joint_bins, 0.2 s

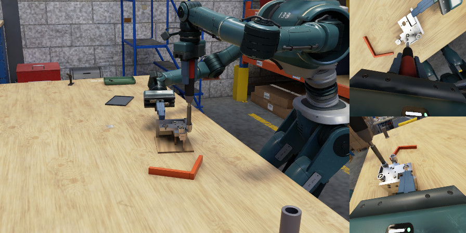R joints 50 14 -57 61 113 -58 101, 527 70 844, -6 93 -37, 100 6 0, 0. L joints 92 40 -81 104 -86 100 22, 443 151 990, -1 -1 -100, -68 -73 1, 31. Torso joints 361. Base. Camera 585 1378 1267, -7 -95 -31, -100 7 1

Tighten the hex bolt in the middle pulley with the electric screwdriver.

128 128 128 128 128 128 127 0 126 128 130 128 127 129 128 0 129 128 128 128
